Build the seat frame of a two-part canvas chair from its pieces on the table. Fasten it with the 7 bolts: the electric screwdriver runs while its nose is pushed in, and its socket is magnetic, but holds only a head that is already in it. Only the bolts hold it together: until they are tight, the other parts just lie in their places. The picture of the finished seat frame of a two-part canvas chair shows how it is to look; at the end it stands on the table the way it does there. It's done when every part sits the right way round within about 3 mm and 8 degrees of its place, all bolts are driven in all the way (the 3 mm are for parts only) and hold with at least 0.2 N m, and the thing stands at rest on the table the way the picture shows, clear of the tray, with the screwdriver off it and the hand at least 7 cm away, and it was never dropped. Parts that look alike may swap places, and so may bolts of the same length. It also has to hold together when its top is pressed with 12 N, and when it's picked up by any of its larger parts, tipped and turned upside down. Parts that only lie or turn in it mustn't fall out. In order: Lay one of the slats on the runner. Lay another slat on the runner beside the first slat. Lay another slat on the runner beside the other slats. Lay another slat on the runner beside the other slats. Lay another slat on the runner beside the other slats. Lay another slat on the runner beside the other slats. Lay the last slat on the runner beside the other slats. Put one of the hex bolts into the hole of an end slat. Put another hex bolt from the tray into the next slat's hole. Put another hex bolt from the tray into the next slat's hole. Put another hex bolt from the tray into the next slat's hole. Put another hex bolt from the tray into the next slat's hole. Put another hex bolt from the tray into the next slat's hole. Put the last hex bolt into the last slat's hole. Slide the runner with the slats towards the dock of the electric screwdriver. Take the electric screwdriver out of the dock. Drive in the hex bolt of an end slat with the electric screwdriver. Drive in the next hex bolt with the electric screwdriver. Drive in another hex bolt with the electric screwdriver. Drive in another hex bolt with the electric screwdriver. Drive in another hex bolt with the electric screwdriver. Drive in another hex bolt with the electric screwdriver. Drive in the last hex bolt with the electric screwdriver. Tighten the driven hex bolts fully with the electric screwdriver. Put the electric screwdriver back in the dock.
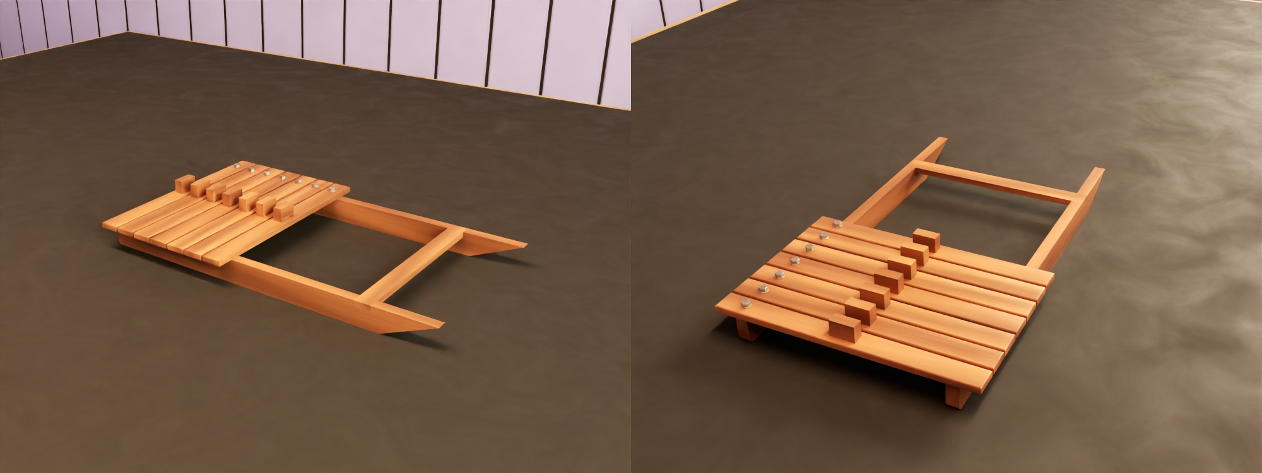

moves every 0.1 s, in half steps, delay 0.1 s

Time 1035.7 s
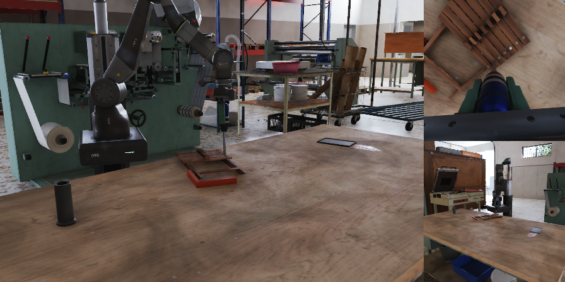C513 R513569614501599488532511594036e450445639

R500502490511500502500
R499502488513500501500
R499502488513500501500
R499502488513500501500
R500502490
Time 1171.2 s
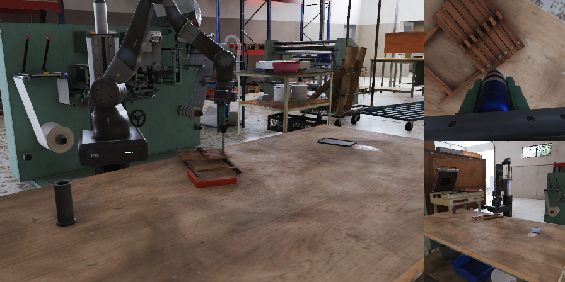C513 R513571618498600500532501595036e452446638

R487506497505500487500
R476506495508500480500
R469504491508500473500
R467504491509500469500
R467504489511500469500
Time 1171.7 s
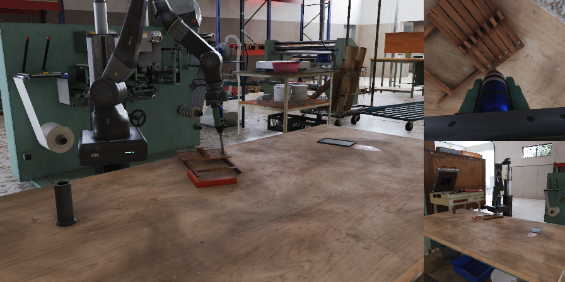C513 R508570617516599505531491595036e444442637

R471504490510500471500
R473504492509502475500
R480498494504502483500
R491484498
R506472501497500507500
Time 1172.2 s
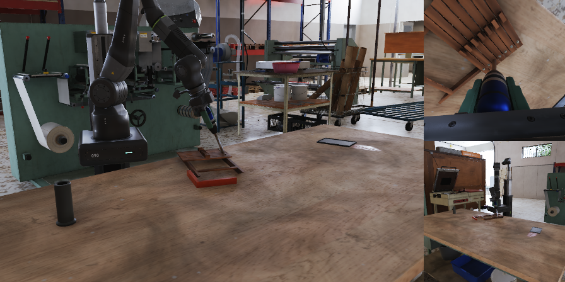C513 R502571615537592511528477593036e435439633

R520472499494500520500
R532478497492500527500
R537484493491500531500
R536488494491500531500
R534492494492500528500
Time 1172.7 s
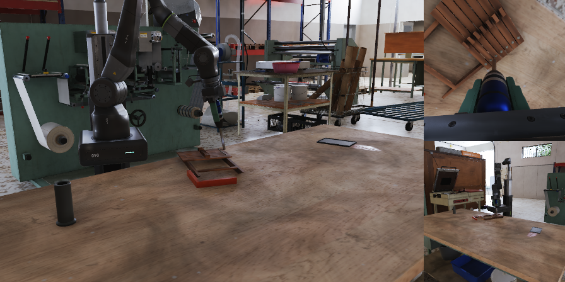C513 R509565614516599505531490594036e438440636

R528494496493500522500
R518496496495500515500
R510496498498500509500
R506496499499500506500
hold
